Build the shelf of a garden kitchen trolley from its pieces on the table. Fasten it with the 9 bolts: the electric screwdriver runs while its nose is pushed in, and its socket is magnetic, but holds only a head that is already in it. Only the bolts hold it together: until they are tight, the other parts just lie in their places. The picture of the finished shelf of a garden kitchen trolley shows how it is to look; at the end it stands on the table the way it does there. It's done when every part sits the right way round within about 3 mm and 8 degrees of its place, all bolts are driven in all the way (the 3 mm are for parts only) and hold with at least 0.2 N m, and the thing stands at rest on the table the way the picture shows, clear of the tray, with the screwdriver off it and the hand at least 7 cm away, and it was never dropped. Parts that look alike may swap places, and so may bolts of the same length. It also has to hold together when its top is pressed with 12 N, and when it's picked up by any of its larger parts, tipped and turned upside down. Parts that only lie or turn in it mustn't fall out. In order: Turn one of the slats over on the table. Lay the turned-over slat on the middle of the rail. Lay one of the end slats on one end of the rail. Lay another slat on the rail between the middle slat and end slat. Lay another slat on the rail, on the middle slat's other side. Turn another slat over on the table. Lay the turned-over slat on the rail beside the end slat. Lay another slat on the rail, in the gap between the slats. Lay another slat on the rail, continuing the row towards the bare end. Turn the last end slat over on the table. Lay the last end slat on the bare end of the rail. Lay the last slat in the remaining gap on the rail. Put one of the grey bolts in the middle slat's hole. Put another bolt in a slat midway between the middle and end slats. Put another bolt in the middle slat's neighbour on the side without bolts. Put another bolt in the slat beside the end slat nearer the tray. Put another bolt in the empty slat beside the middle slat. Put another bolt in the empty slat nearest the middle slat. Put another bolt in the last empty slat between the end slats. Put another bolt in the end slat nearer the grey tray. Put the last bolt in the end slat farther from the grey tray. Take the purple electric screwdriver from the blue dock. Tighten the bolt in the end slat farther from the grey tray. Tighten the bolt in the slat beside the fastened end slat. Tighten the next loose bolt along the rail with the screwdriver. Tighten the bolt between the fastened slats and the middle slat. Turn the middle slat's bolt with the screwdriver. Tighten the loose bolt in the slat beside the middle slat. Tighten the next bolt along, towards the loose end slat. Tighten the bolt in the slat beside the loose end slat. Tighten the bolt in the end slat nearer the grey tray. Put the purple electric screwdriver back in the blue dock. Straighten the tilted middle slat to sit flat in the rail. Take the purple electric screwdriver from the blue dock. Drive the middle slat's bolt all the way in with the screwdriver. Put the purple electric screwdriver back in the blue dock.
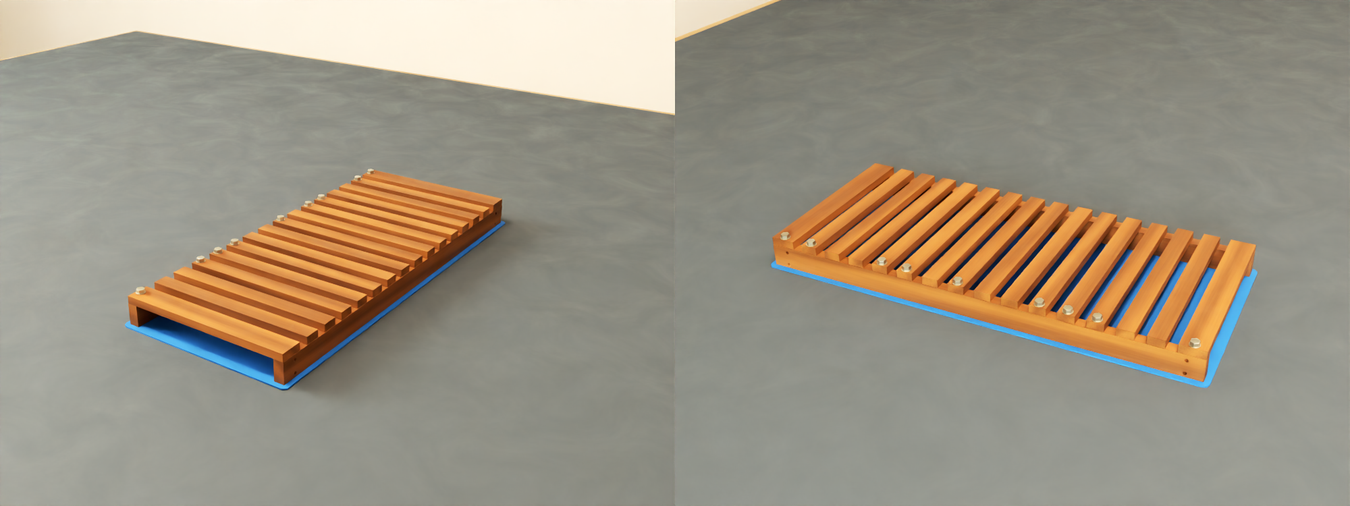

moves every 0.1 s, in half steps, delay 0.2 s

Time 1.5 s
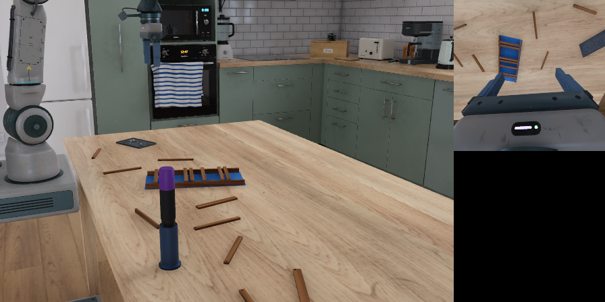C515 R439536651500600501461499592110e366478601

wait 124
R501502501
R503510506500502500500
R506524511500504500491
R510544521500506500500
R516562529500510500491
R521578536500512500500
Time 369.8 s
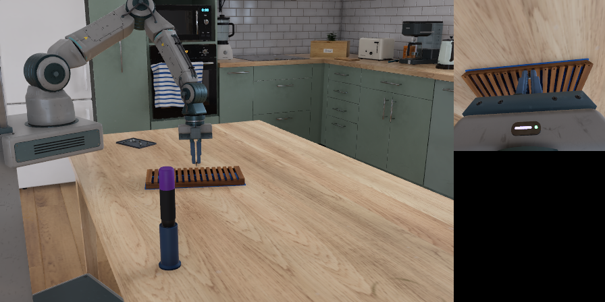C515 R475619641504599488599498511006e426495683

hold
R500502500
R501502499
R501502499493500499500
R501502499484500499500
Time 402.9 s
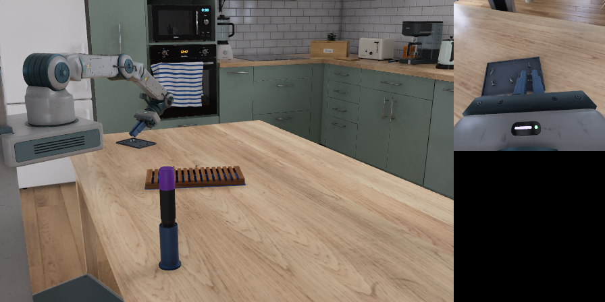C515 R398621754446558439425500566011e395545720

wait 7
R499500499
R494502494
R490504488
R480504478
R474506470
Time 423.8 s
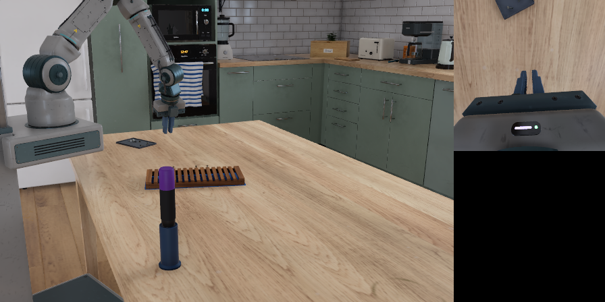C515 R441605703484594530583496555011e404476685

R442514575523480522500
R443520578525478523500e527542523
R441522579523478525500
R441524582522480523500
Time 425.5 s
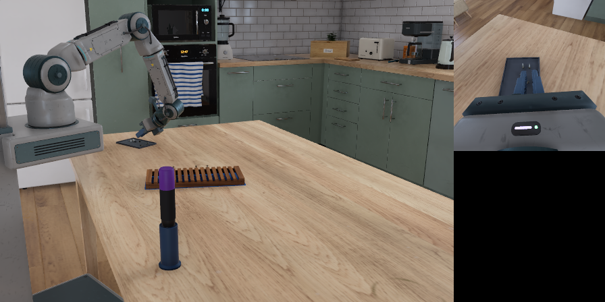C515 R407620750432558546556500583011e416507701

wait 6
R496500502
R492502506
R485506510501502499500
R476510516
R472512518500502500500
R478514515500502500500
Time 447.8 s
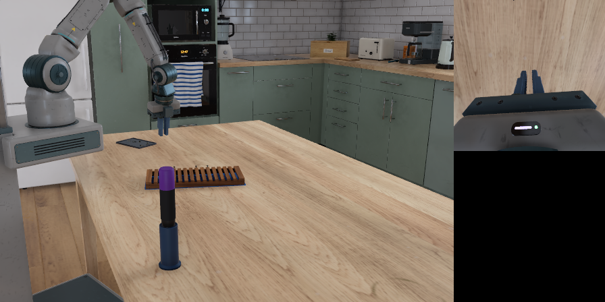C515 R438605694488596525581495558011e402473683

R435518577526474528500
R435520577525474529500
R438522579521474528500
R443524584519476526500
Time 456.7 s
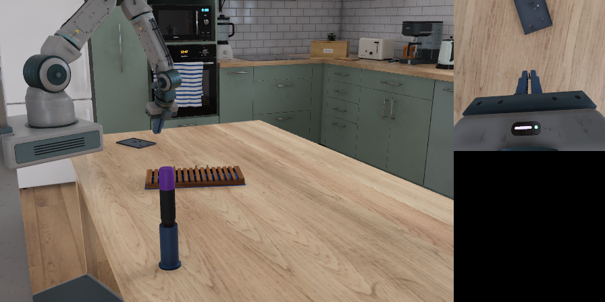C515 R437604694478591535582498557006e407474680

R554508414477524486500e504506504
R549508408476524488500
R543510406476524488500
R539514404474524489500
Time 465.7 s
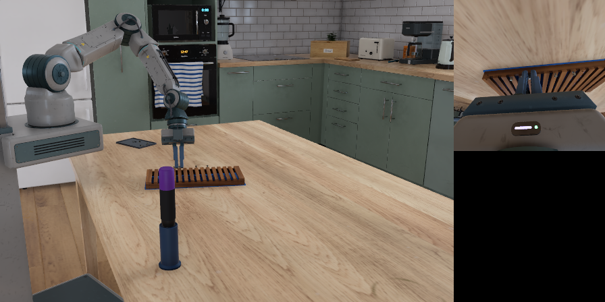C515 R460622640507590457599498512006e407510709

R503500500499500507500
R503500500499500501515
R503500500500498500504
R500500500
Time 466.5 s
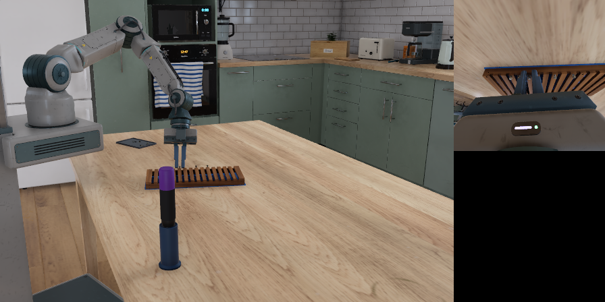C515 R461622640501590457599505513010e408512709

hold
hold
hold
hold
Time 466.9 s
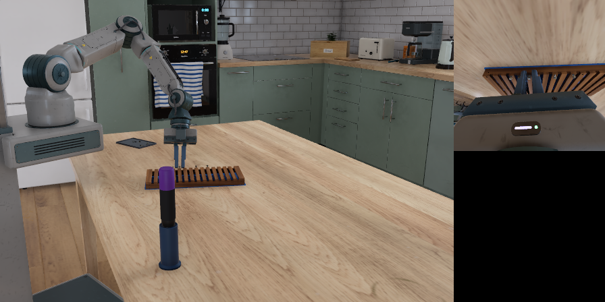C515 R461622640501590457599505513010e408512709

hold
hold
hold
hold
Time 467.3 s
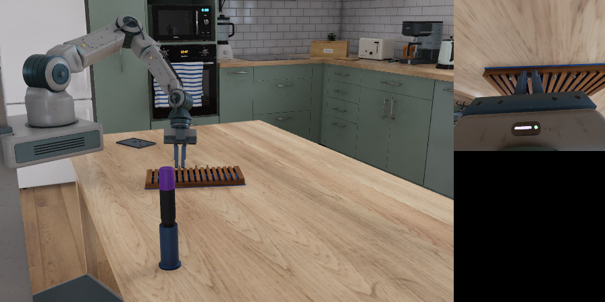C515 R461622640501590457599505513010e408512709

hold
hold
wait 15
R499496499
R499490499
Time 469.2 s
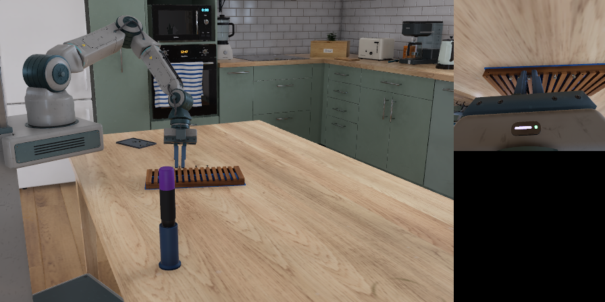C515 R461622640501590457599505513010e408512709

R500482500
R500474503500496500500
R500468508500486500500
R500468517500474500500
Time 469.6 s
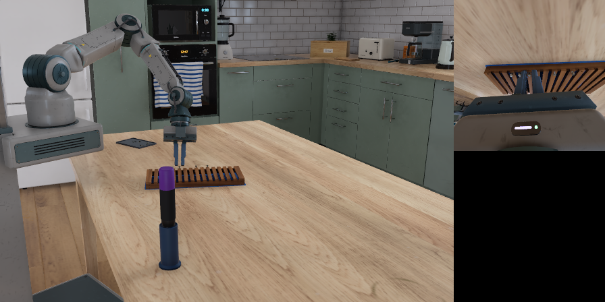C515 R461618641502590457599505514010e407509709

R502474527500460500500
R502484532500448500500e473448488
R504490537501442499500
R504490540501438499500
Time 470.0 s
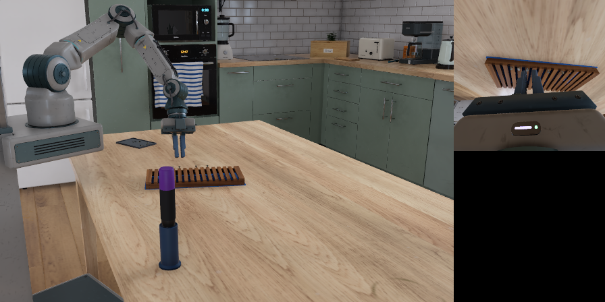C515 R461613646514590459591505541010e401499707

R505488541500438500500
R504490540500438500500
R502490541500438500500
R504488540501438499500
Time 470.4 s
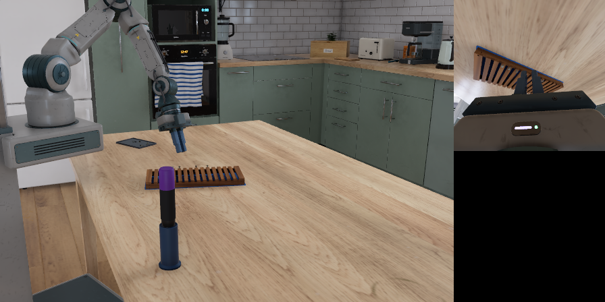C515 R462611655530590470564504577010e402484696

R501488540501438499500
R501490540501438499500
R501492542501436501500
R497492544501438501500
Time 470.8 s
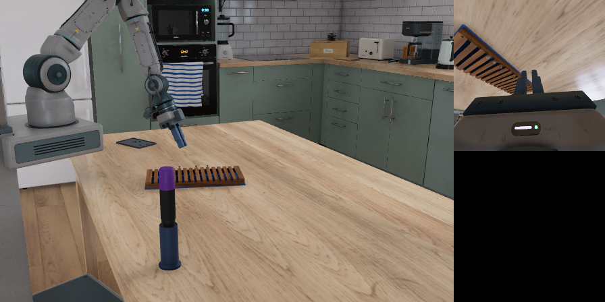C515 R462608663542590487523504597010e408473678

R495494545501438501504
R493496545501438501500
R494494544501438501497
R494494544501438501500
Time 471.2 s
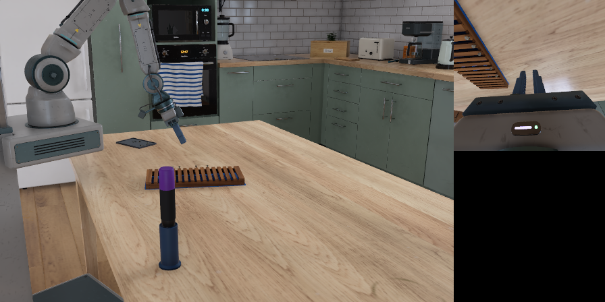C515 R461607673543590507477503597014e413469665

R491494544501438501500
R491494544501438501500
R488494544500438503500
R484496543496438504500
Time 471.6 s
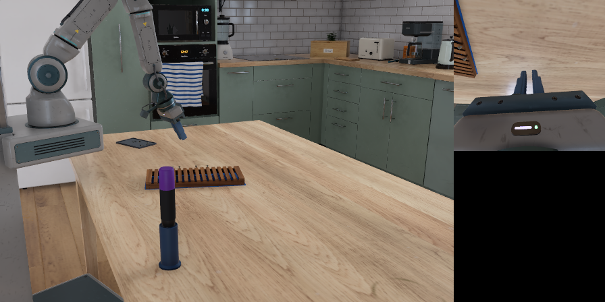C515 R459605682535590525436503577011e417468654

R480498544494438506500
R477498544494438506500
R476498540493438504500
R474498542492438503500
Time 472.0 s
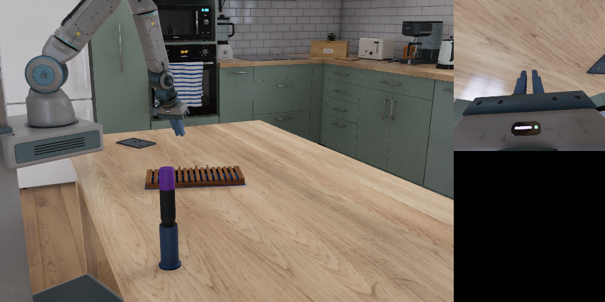C515 R455604692518592534409502541011e422471642

R474500545492438503500
R474500545490438502500
R473500543489440500500
R466502542486440498500
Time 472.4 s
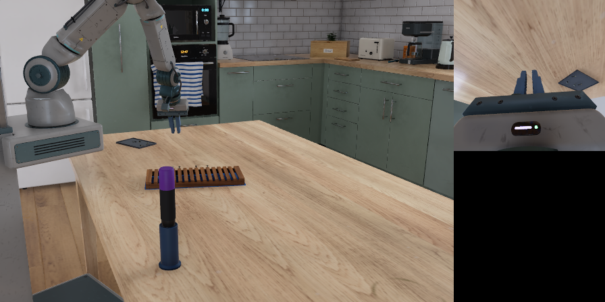C515 R450604700501595532400502495011e430477635

R460504539483440495500
R457506539480442492500
R456506541480444489500
R454506537481444488500
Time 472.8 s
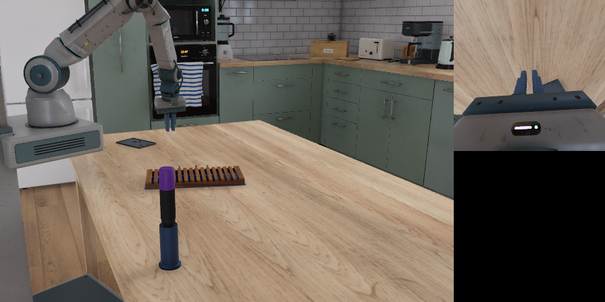C515 R442605709493598518412502453011e432481643

R453504535481442485500
R451506534481444482500e475500573
R447510535482446478500
R444512530485446475500
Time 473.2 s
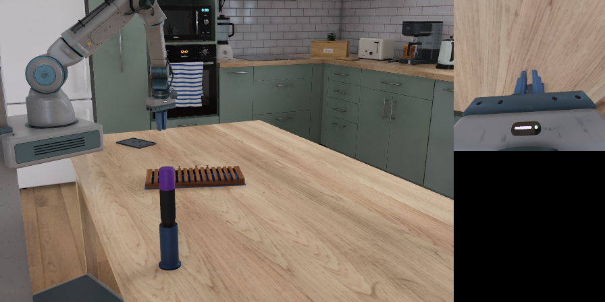C515 R432606716499600502439501421011e429481658

R443510526487448471500
R443508523489448468500
R443508523492448465500e431492578
R444510524493450463500
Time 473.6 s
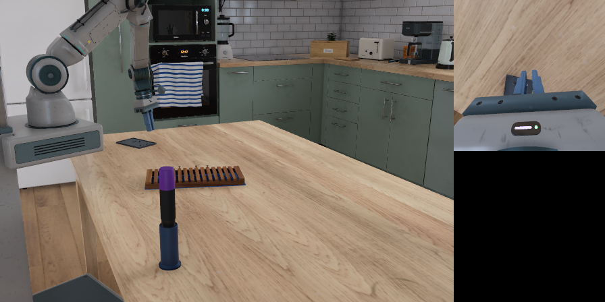C515 R420609722521598495474501403011e417479676

R444514527498452462500
R444516533502452460500
R447516535505452460500
R449518540509454459500e445550575
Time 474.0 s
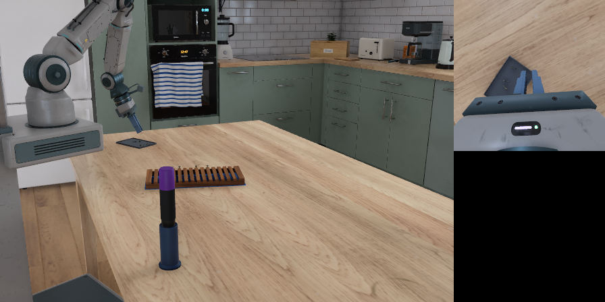C515 R409611728547588506511501401011e402481692

R452518542513456460500
R453518541515458461500
R457518536515462467500
R464520526514470477500
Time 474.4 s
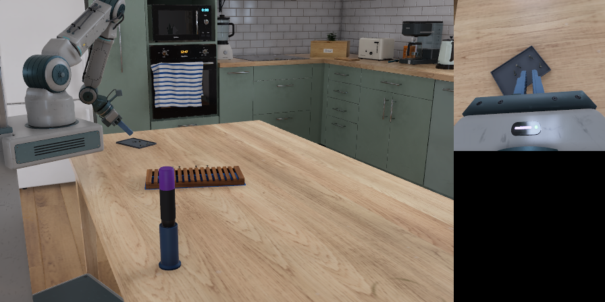C515 R398615736565570530542500409011e391493708

R476520516511480486500
R489516509505488491500
R497510503
R500504500501500499500
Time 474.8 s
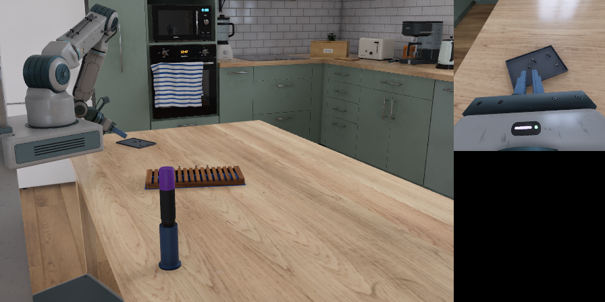C515 R393620741567559546557500418011e384503716

hold
R500500500500500500500
hold
hold
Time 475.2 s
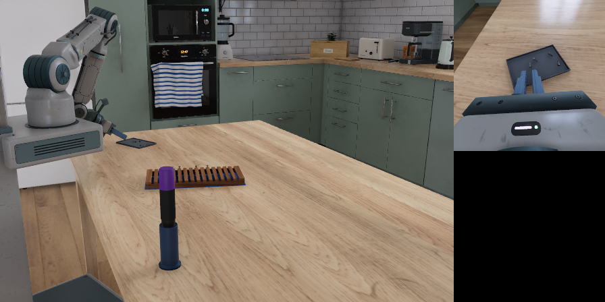C515 R393620741567558546557500418011e384504716

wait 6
R501500501
R507502504
R514504508500502500500
R526508516500504500500
R533512520500504500500
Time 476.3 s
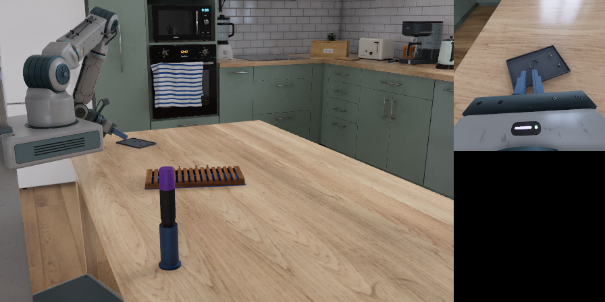C515 R394621742567558546556500417011e384504716

R532514519500504500500
R524514515
R513512510500502500500
R506512503
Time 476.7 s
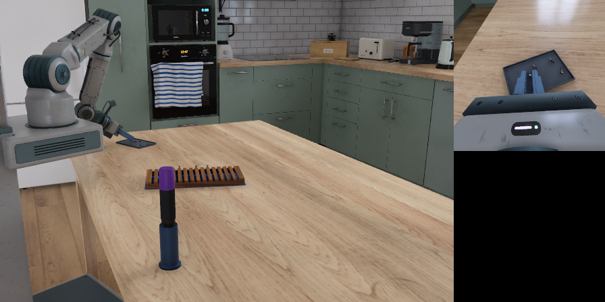C515 R401623746569558544554500416011e387506716

R500510500
R500506500
hold
hold
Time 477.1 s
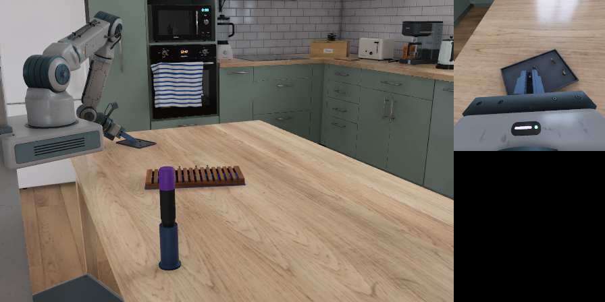C515 R401625746569558544554500416011e387508717

hold
hold
hold
R500502500500500500489
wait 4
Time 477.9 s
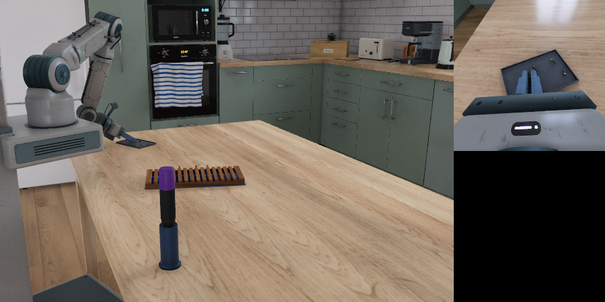C515 R401625746569558544554500416006e387508717

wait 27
R499498499
R499492499
R503482497499504501500
R508472491500508503500
R515466484499520504500e512466481
R521468475497532506500
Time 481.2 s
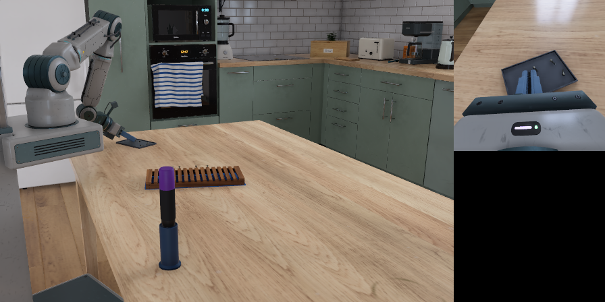C515 R402623746569558542552500415006e388504715

R530474465495546509500
R536480459496556510500
R540482455497562511500
R538482454499562513500
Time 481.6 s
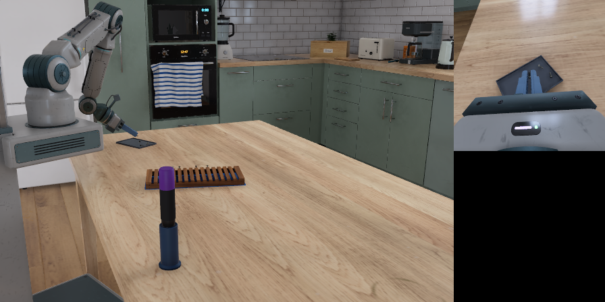C515 R406616740575563522528500404006e391497711

R540482452500562514500e544482468
R540482452500562514500
R538484454502562513500
R534486458503562511500
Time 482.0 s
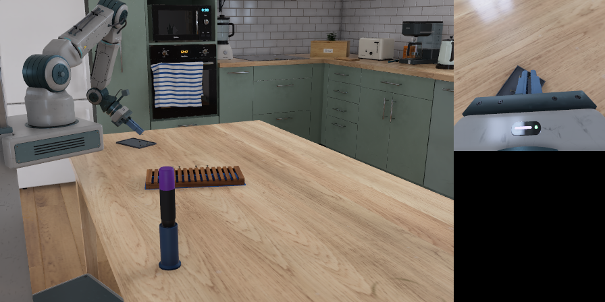C515 R414613730570570488483500401006e399493704

R534486458506564511500e550496465
R536486459506564511500
R537488458509562511500
R536490459510562510500
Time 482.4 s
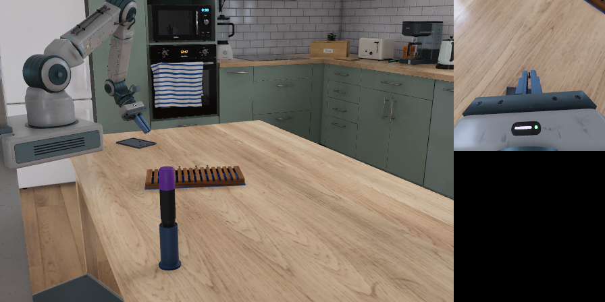C515 R421609721552576461440500420006e409492697

R534490458510562507500
R534490458510562507500
R533492460511562505500e545494447
R533494460513562504500
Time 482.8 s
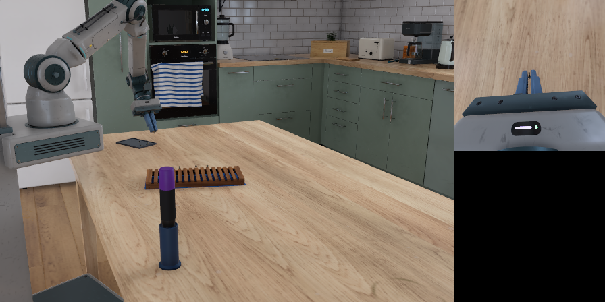C515 R429607713526582449411500454006e418490687

R533494460511562503500
R533494460513562501500
R534494461514562500500
R536496459513562498500
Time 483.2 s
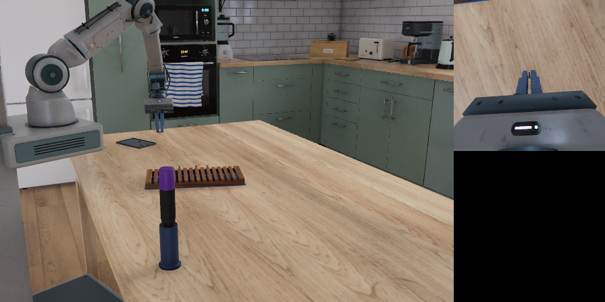C515 R436606705500587451400499499006e426488675

R536496459511562497500e524492437
R534496461513562495500
R533496460511562494500
R533498460510562493500
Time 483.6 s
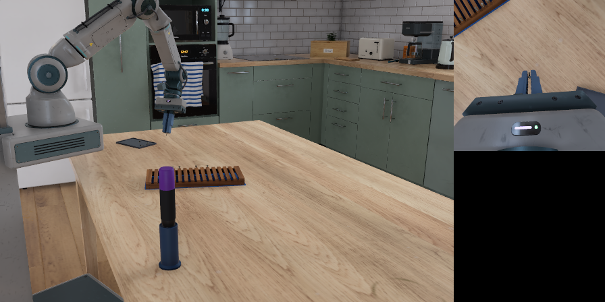C515 R443605696482591464410499543006e430486662

R532500461511560491500
R532502461510560490500
R533502460507562490500
R534502461505562489500
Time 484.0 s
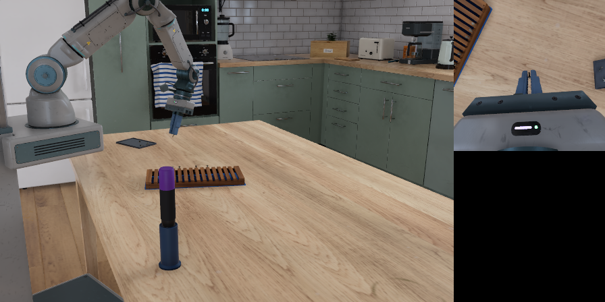C515 R451604688475595481438499578006e431482651

R536502459505562489500e499486458
R534502458504562487500
R537504458501562487500
R537506458500562486500
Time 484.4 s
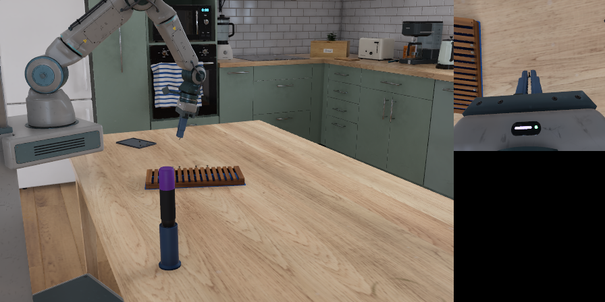C515 R458605679478597496480499598006e431479643

R539506457500562486500
R538506454498562487500
R538508454495560487500
R537510455494560489500
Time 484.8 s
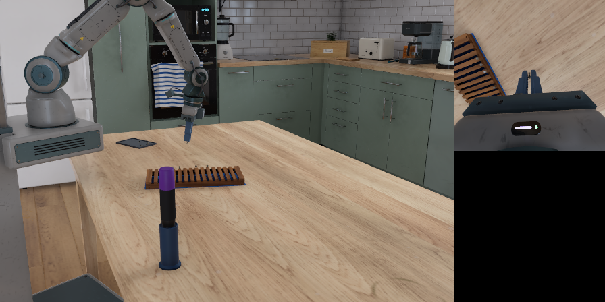C515 R467606670488599505526499597006e429477640

R538510454494562489500
R541512451491562489500e504506510
R541512451490562490500
R541512451488562492500
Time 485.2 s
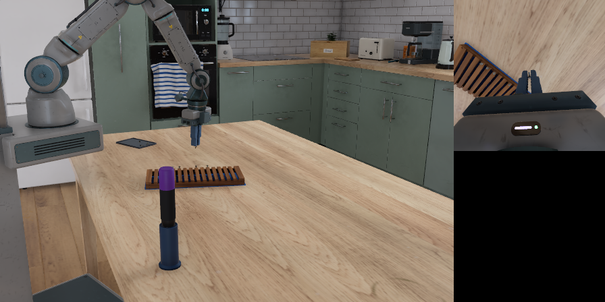C515 R475608659498600504566499575006e429478642

R543512449488560492500
R541514451489558495500
R539516457490552496500
R532516467491540497500
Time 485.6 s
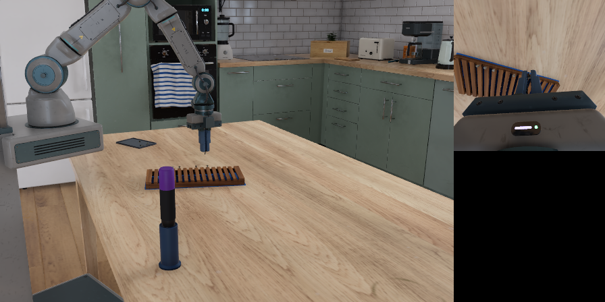C515 R484611649503600495592499539006e432482647

R519514477494526497500
R508512488496514499500
R503508494
hold
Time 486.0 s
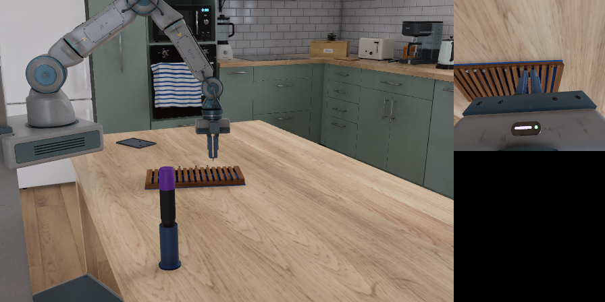C515 R490614642503599489599499514006e435486650

R500502500500500500500
R500500500
hold
hold
hold
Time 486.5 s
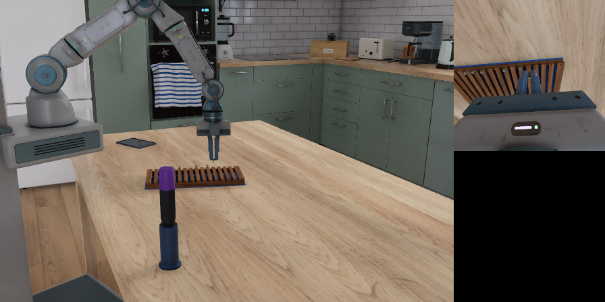C515 R490615642502599489599499513006e435487650

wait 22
R499506501
R499512504
R497516506
R497514506
R497510506
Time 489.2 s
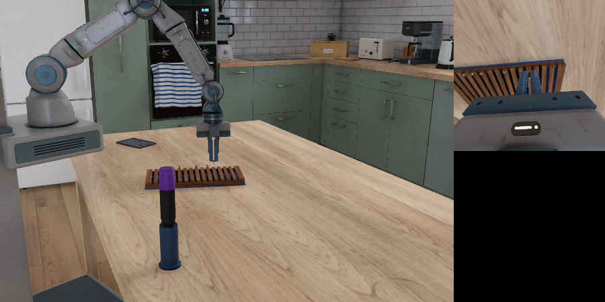C515 R490617642502599488599499512006e436488651

R499508504
R500508503
R500506500
hold
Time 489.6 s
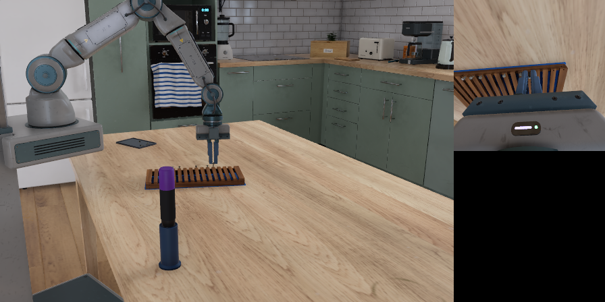C515 R489619643502599488599499512006e437489652

hold
R499504499493500499500
R499506499484500499500
R500504500474500498500
R499502501469500495500
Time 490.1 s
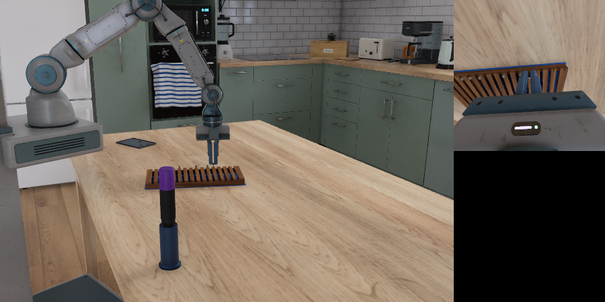C515 R489620643503599485599499513006e436490656

R499502501466500495500
R500502503466500495500
R500500503477500495500
R500500503491500497500
